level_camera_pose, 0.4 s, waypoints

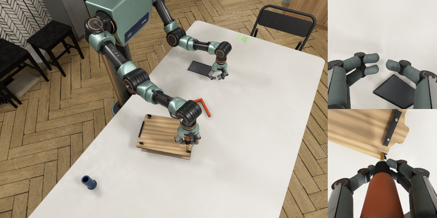R 61 889 420, 2 100 0, 98 -2 22, 19, tips 0 -20 145, 12 15 146, -12 16 146. L 281 1046 920, 0 100 0, -98 0 -18, 11, tips 0 15 130, 12 -13 131, -12 -13 131. Base. Camera 1088, -4 83 56, 100 5 0
R515722355502600500598498522019t500500500i500500500m500500500 L570762480500600500402500482011t500500500i500500500m500500500 B500500500

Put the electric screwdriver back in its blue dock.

R515721355502600499598498522004t500531484i500475487m500473486 L570761480500600500402500482010t500499500m500501500
